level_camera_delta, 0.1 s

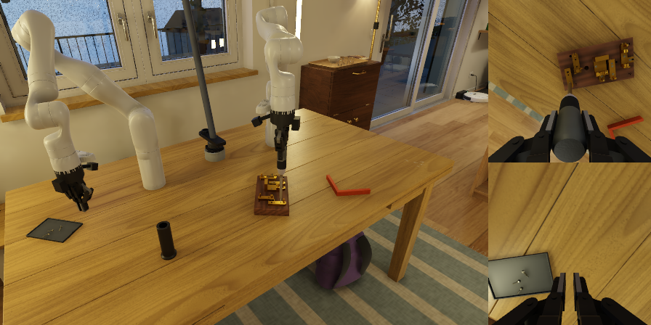R -549 578 809, 0 100 3, 93 1 -38, 10. L 109 443 883, 1 100 -1, 29 1 96, 31. Camera 687, -1 48 88, 100 3 0

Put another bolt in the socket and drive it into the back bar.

R462509506498476501500 L500499500500500500469
